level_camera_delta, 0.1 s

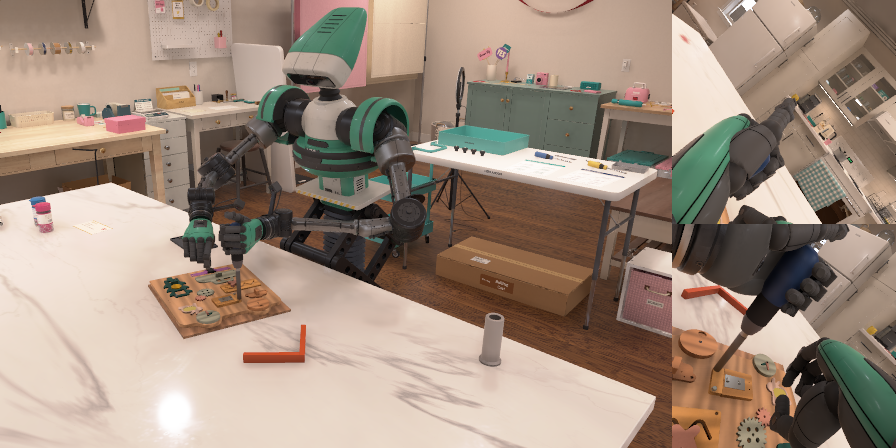R -318 622 1382, 5 94 -34, 14 -35 -93, 3, tips 18 34 106, 18 60 108, 7 44 74, -10 40 66, -22 39 60. L -297 499 1342, -97 -5 -23, -23 4 97, 0, tips 66 -95 79, 22 -37 74, 5 -36 74, -11 -30 67, -28 -39 71. Base. Camera 713, 1 34 94, 100 -2 0

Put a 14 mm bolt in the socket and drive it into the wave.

R500501499500500500501t500500500m500500500r500500500l500500500 L501507499500500501500t498500500i500498495m500498493r500498494l500499497
